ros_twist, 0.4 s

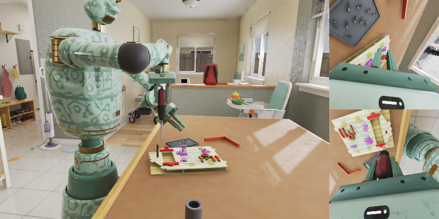R 385 -81 261, 1 0 -100, -97 -26 -1, 34. L 467 23 111, 76 -12 -64, 63 -11 77, 15. Base. Camera 536 -992 410, -15 97 -20, 99 15 0

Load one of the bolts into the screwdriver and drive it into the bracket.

right_twist: {linear: {x: 0.000, y: 0.001, z: -0.077}, angular: {x: 0.00, y: 0.00, z: 0.00}}
right_gripper: {position: 0.024}
left_twist: {linear: {x: 0.013, y: 0.064, z: -0.014}, angular: {x: -0.92, y: 0.74, z: 1.09}}
left_gripper: {position: 0.009}
cmd_vel: {linear: {x: 0.000, y: 0.000}, angular: {z: 0.000}}
